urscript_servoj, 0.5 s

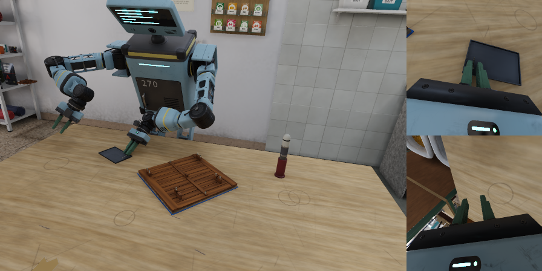R joints 104 58 -101 123 -141 93 -133, 492 -352 135, 46 -45 -77, -24 77 -59, 28. L joints 83 15 -111 113 -2 -78 -84, 414 -44 22, 72 -31 -62, -40 -92 0, 10. Torso joints 435. Base. Camera 1441 574 646, -89 -20 -41, -24 97 4
servoj([1.8189, 1.0183, -1.7621, 2.1419, -2.4665, 1.6202, -2.3246]) # right
rq_move(190) # right
servoj([1.4547, 0.2588, -1.9429, 1.9696, -0.0274, -1.3655, -1.4594]) # left
rq_move(231) # left
set_torso([0.435])
set_base([0.000, 0.000, 0.0000])

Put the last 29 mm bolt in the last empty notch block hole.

servoj([1.4469, 0.2351, -1.9475, 1.9513, -0.0250, -1.4060, -1.4262]) # left
